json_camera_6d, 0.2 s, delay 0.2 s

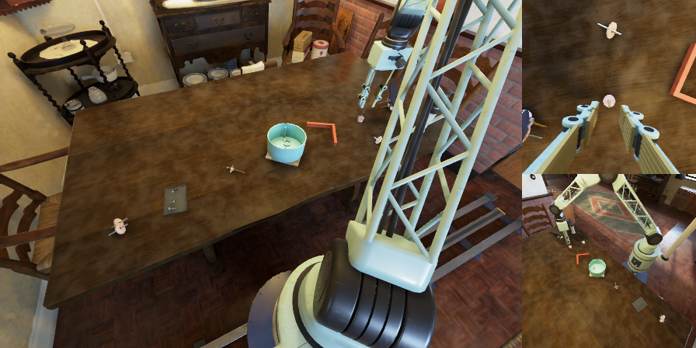R 498 -339 976, 0 62 78, -99 8 -7, 40. Base. Camera 670, 0 -61 -79
{"arm": {"position": [0.498, -0.339, 0.976], "rotation": [0.103, 0.781, -0.616, -0.995, 0.078, -0.067], "gripper": 0.040}, "base": [0.000, 0.000, 0.000]}

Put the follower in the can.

{"arm": {"position": [0.496, -0.327, 0.999], "rotation": [0.103, 0.780, -0.617, -0.995, 0.078, -0.067], "gripper": 0.040}, "base": [0.000, 0.000, 0.000]}
